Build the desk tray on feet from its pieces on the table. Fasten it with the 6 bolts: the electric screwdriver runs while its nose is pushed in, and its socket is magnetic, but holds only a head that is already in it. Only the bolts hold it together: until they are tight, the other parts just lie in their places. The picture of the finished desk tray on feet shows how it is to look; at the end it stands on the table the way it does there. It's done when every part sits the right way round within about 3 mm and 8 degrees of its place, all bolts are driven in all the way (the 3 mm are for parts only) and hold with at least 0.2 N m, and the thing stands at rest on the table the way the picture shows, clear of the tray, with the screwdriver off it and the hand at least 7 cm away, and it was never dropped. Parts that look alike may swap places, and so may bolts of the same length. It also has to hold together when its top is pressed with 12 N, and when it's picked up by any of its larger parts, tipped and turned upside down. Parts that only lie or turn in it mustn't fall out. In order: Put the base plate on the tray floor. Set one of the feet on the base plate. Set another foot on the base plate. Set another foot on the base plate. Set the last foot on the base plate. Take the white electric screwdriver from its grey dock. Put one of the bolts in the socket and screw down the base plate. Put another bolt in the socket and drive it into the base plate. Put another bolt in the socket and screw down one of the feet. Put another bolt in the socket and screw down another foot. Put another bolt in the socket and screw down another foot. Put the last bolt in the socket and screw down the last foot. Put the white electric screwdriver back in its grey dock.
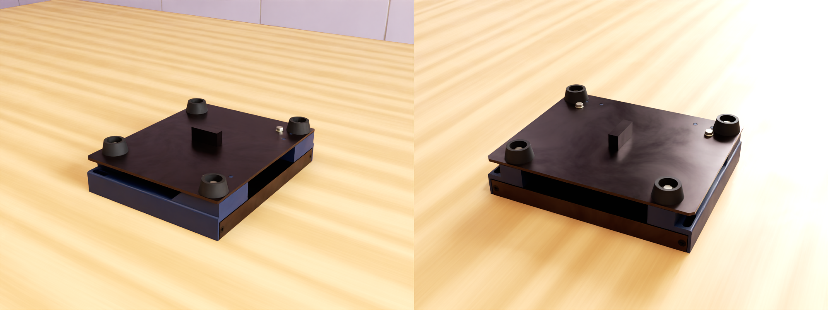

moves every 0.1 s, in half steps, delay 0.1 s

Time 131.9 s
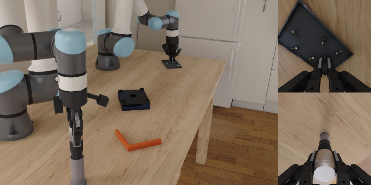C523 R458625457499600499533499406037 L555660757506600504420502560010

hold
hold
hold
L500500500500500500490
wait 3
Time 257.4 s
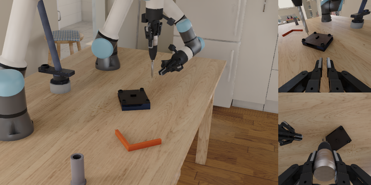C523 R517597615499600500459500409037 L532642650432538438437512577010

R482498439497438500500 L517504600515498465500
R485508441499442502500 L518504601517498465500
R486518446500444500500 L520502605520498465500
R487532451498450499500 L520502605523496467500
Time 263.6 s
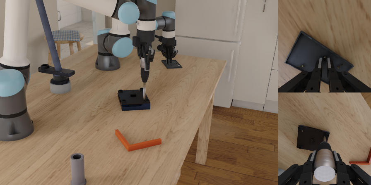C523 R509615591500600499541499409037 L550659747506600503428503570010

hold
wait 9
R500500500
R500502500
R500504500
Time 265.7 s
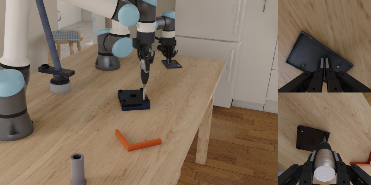C523 R509617591500600499541499409037 L550660747507600503428503570002

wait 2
R500500500
R500506500
R500512500
R500514500
R500514500
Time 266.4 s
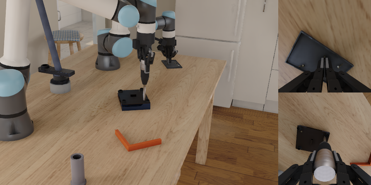C523 R509618591500600499541499409037 L550660747507600503428503570002

hold
hold
hold
R500510500
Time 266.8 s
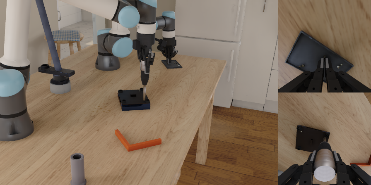C523 R509618591499600499541499409037 L550660747507600503428503570002

hold
hold
R498512499
R498514499
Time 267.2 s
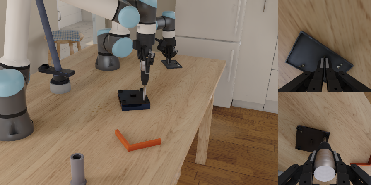C523 R509619591499600499541499409037 L550660747507600503428503570002

hold
hold
hold
hold
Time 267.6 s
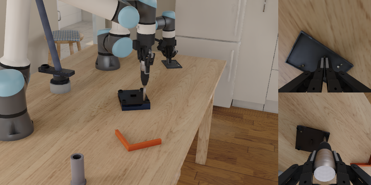C523 R509619591500600499541499409037 L550660747507600503428503570002

hold
R499514502
hold
hold
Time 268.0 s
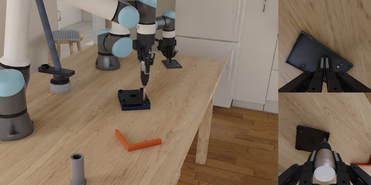C523 R509619591500600499541499409037 L550660747507600503428503570002

hold
hold
R500514500
hold
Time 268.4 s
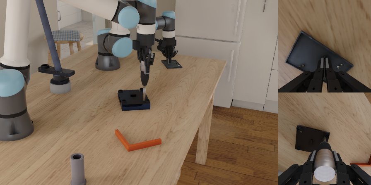C523 R509619591500600499541499409037 L550660747507600503428503570002

hold
hold
hold
R498514499
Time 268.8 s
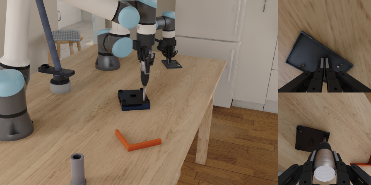C523 R509619591499600499541499409037 L550660747507600503428503570002

hold
hold
hold
hold
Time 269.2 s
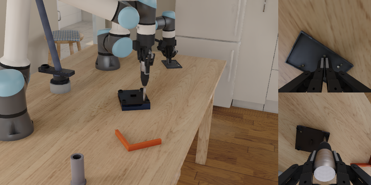C523 R509619591500600499541499409037 L550660747507600503428503570002

R500514500
hold
hold
hold
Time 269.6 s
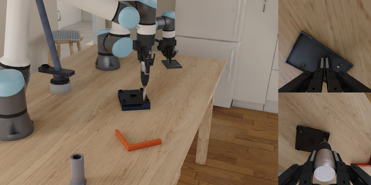C523 R509619591499600499541499409037 L550660747507600503428503570002

hold
hold
L500500500
R499514502 L500492497
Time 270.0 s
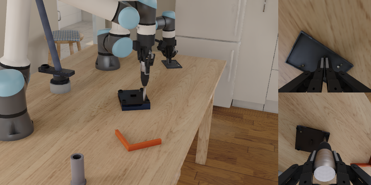C523 R509619591499600499541499409037 L550660747506600503428503570002

L498482493497502503500
L496472480492508509500
R498514499 L490464462484514515500
L485458441475522523500
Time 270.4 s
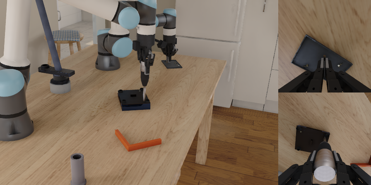C523 R509619591500600499541499409037 L549655744502600498431503573002

L481458425467528529500
L477460411461530535500
L472466404457530537500
L472472404458526535500
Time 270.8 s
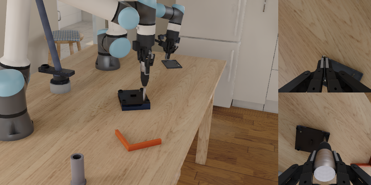C523 R509620591500600499541499409037 L544647727478595477446508584002

R500514500 L472476404465522531500
L474480403473514524500
L475486401480510517500
L474494403488506511500
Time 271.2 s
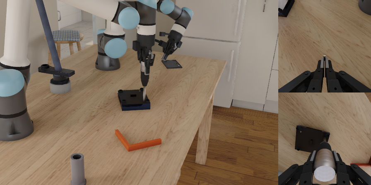C523 R509620591499600499541499409037 L538642706456581462456518588002

L474498403495502506500
L473500400496502505500
L475502398496502505500
L475502398498502506500
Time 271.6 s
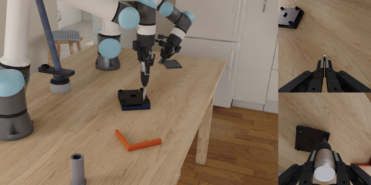C523 R509620591499600499541499409037 L533641684450578461459519589002

L473502400498502506500
L474500403495500506500
L474500405495500506500
L477500408496502507500
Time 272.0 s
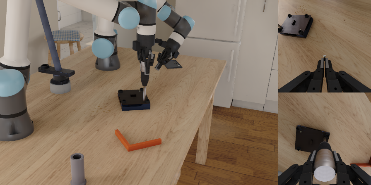C523 R509620591500600499541499409037 L527641662446575461459518590002

L478500406498502509500
L475502404498502509500
L475502401498502509500
L475500401498504509500
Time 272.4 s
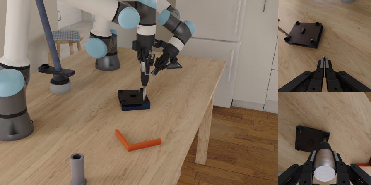C523 R509620591500600499541499409037 L522642642441571462461516591002

L476498402499504510500
L475500404499502510500
L473506413499502510500
L472514425499502507500
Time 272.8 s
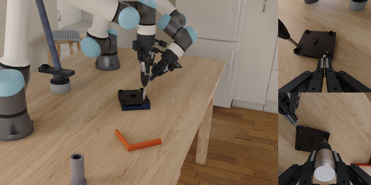C523 R509620591500600499541499409037 L516641621435567465463513592002

L473524439498502506500
L478532462499500504500
L483534480
L488526489
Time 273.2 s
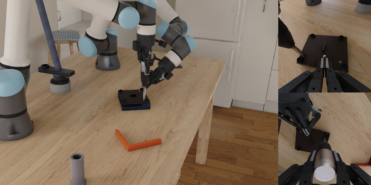C523 R509620591500600499541499409037 L511647610431564466464511593002

L493516496
hold
L500502500
hold
hold
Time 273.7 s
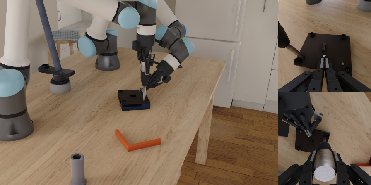C523 R509620591500600499541499409037 L510650609432564465464511592002

hold
L500502500
L500508500
L500512500
L498512499
L500508500
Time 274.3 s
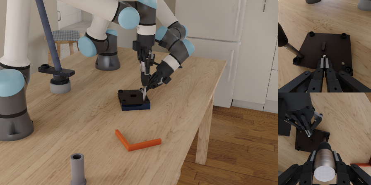C523 R509620591500600499541499409037 L510651609432564465464511592002

hold
L500504500
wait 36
R500512500
R500506500
R500498500
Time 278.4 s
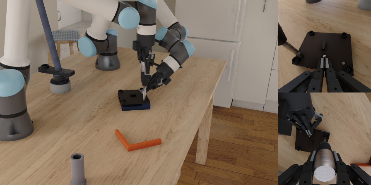C523 R509620591499600499541499409037 L510652609431564465464511592002

R497484500
R497472500
R500462500
R502462501 L500502500
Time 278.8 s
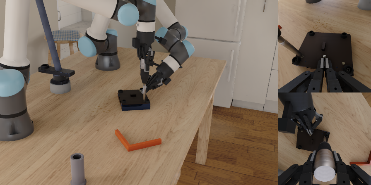C523 R509615591500600499541499409037 L509652609431564465464511592002

R503466505500502500500 L502496501
R505466512500506500500 L505488504
R511458521500512500500 L508476507
R516452533500520500500 L514470512499498504500
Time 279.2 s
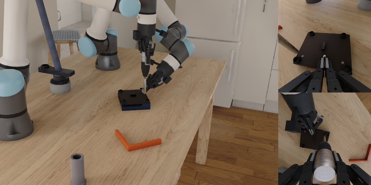C523 R510608593500600499538499408037 L510650610432564465463511592002

R523450547500528500500 L520470520497496513500
R528454562500534500500 L526474531496492523500
R530462575501538498500 L533484542495488530500
R531474580501542498500 L534490549492482536500
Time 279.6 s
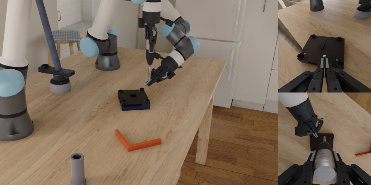C523 R515598604500600499516499401037 L515644615427555460458509590002

R534486580501542498500 L535492552490478539500
R532496573501538498500 L534496549487478536500
R527504558501530498500 L530500542488480529500
R517510539501520498500 L523500531492484522500
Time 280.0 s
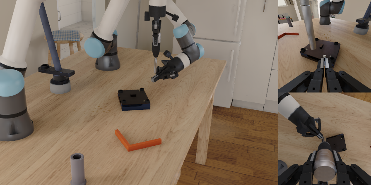C523 R522595621501600499486499401037 L522642625423532444442503581002

R510512519502510501500 L513500519495490514500
R503508508502504501500 L506500508
hold
R500498500
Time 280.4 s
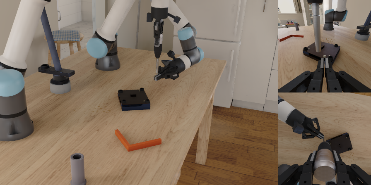C523 R524598625500600499478499402037 L525642629425523438437500577002

hold
L500502500
hold
R500498500
hold
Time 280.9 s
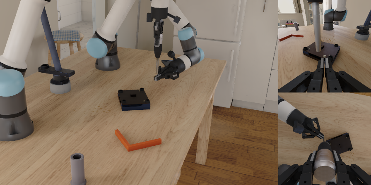C523 R524598625500600499479500402037 L525643629425523439437500578002

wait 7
R497500503
R489508509
R487516512
R491516508
R496510505 L500498500
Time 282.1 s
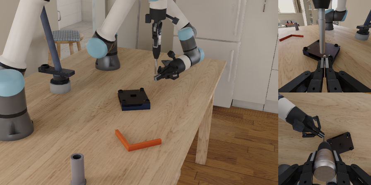C523 R522600627500600499479499402037 L525643629425523439437500578002

R499502502
hold
hold
R500498500
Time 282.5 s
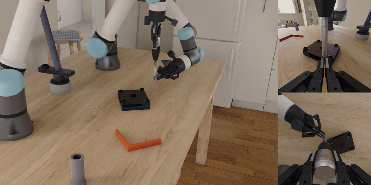C523 R521601627500600500479500402037 L525642629425523439437500578002

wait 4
R500500500
R500502500
R500502500
R500502500
hold
hold
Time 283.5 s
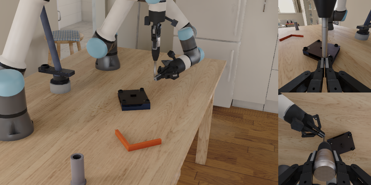C523 R521602627500600499479499402037 L525643629425524439437500578002

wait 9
R500500500
R500498500
R502498501500522500500
R502498501498558499500
R502500501500580497500
R500500500501584498500
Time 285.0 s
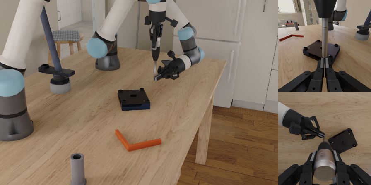C523 R521602627500600499459499409037 L525642629425524439437500578001

R502500501501562498500
R500498500500522500500
R500498500500498500500
hold
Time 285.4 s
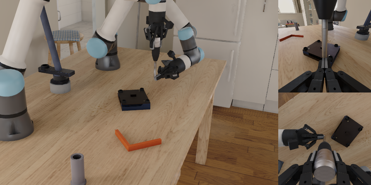C523 R522602627500600499425500434037 L525642629425523439437500578000

hold
hold
hold
hold
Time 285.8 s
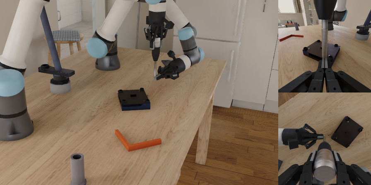C523 R522602628500600500426500433037 L525642629425523439437500578000

hold
hold
hold
L500500500500500500514
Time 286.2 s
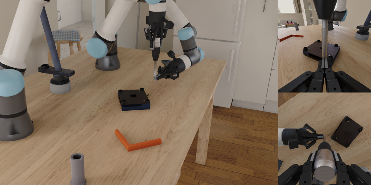C523 R522602628500600500426500433037 L525642629425523439437500578000

hold
hold
hold
hold
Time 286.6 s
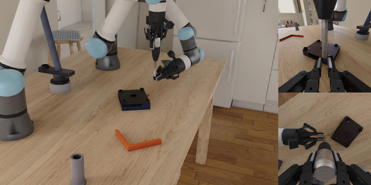C523 R522602628500600500426500433037 L525642629425523439437500578014

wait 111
R498496499 L503500503
R495490493 L508498507498500499500
R491486486 L512496508497504495503
R486482477 L515496510492512485503
R482480463 L512498511486520474503
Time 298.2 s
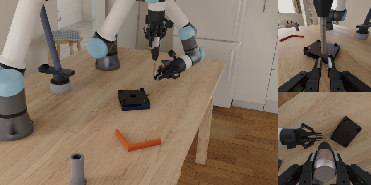C523 R520601626500600500426500433037 L526642630424524439438502578014

R476478445 L502500507478530462496
R474480435 L494502500471538454500
R476480431 L490504496465546448500
R478480431 L487504497464550447500
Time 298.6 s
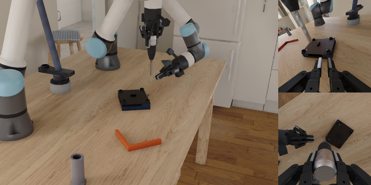C523 R516597615501600500426500433037 L527642632421536451460530587013

R478482431 L486506495465550448500
R480484435 L487506494465552448500
R482486444 L487506494466554451500
R486488456 L487506494467556453500
